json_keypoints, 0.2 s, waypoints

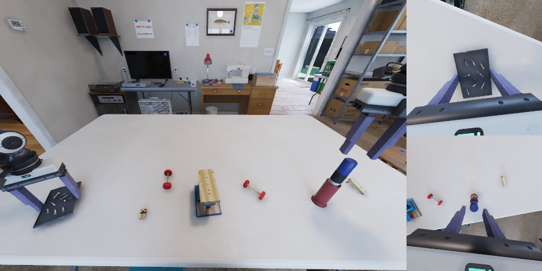R 458 -441 246, 0 0 -100, -35 -94 0, 52. L 445 520 30, 0 0 -100, -46 89 0, 96. Base. Camera 160 1 492, 84 0 -54, 0 -100 0
{"right": {"points": [457.8, -440.4, 366.3, 470.4, -407.0, 246.3, 445.2, -474.0, 246.4]}, "left": {"points": [444.7, 520.0, 150.4, 418.7, 571.8, 30.5, 471.4, 468.8, 30.3]}, "base": [0.0, 0.0, 0.000]}

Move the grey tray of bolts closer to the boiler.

{"right": {"points": [457.3, -441.1, 366.1, 470.0, -407.6, 246.1, 444.8, -474.6, 246.1]}, "left": {"points": [443.4, 480.8, 154.4, 419.8, 527.4, 34.1, 467.7, 433.2, 34.6]}, "base": [-0.1, 0.0, 0.000]}
